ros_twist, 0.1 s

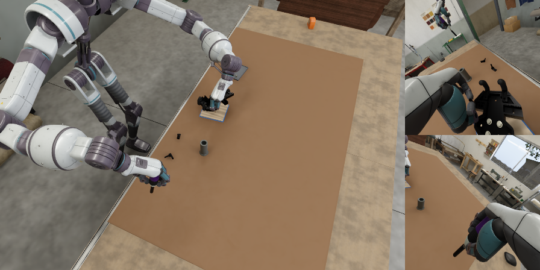R 719 -559 1092, 1 0 -100, 91 42 1, 25, tips 22 37 152, 33 82 154, 9 83 153. L 716 60 868, -5 -6 -100, -7 100 -5, 0, tips 24 -45 133, 27 -73 135, 9 -56 79. Base. Camera 1092 -922 2033, -25 54 -80, 91 42 0

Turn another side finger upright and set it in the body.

right_twist: {linear: {x: 0.000, y: 0.000, z: 0.000}, angular: {x: 0.00, y: 0.00, z: 0.00}}
right_gripper: {position: 0.010}
right_thumb: {thumb_x: 0.000, thumb_y: 0.000, thumb_z: 0.000}
right_index: {index_x: 0.000, index_y: 0.000, index_z: 0.000}
right_middle: {middle_x: 0.000, middle_y: 0.000, middle_z: 0.000}
left_twist: {linear: {x: 0.000, y: 0.000, z: 0.000}, angular: {x: 0.00, y: 0.00, z: 0.00}}
left_gripper: {position: 0.003}
left_thumb: {thumb_x: -0.001, thumb_y: 0.035, thumb_z: 0.000}
left_index: {index_x: -0.011, index_y: -0.038, index_z: 0.000}
left_middle: {middle_x: 0.000, middle_y: 0.015, middle_z: 0.057}
cmd_vel: {linear: {x: 0.000, y: 0.000}, angular: {z: 0.00}}
